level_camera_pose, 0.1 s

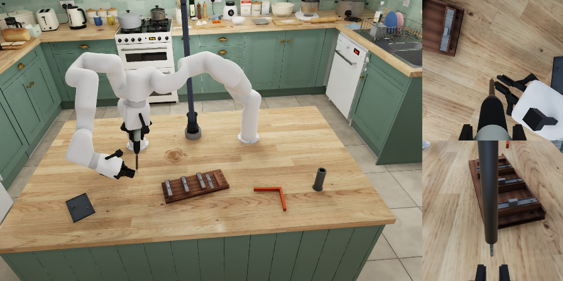R -414 918 997, 84 54 6, 6 2 -100, 11. L -339 705 1002, -17 99 -3, -83 -16 -54, 34. Camera 1028, -2 60 80, 100 3 0
R397730499584554506506502400011 L415676500483599497417484446034

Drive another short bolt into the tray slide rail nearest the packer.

R392729498583556506502507400011 L422672501484599497417485446000
